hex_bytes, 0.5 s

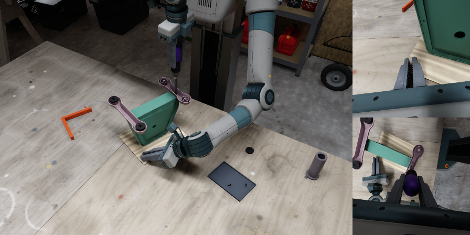R 3 634 927, 0 100 8, 59 -6 80, 33. L -113 954 766, -75 60 29, 37 2 93, 8. Base. Camera 976, 0 70 72, 100 0 0

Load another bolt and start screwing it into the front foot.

800800800800800800D1F800800800800800800EDF800800800
